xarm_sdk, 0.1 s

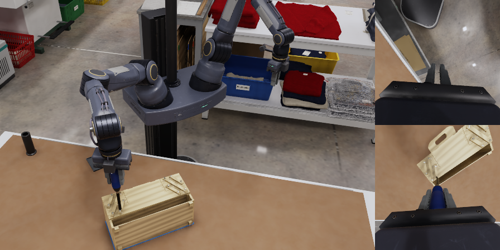R 533 -542 316, 0 1 -100, 62 79 1, 30. L 345 330 313, 0 -1 -100, -26 97 -1, 11. Base. Camera 1339 -799 1186, -66 43 -62, 54 84 2
right.set_servo_cartesian([533.1, -541.8, 316.0, 179.7, -0.4, 141.9])
right.set_gripper_position(230)
left.set_servo_cartesian([344.6, 329.5, 312.5, -179.5, -0.4, -164.9])
left.set_gripper_position(86)
base.move(0.0, 0.0, 0.0)

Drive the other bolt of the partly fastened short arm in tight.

right.set_servo_cartesian([533.1, -545.5, 318.8, 179.8, -0.4, 141.9])
right.set_gripper_position(3)
left.set_servo_cartesian([344.7, 329.4, 312.5, -179.5, -0.4, -164.9])
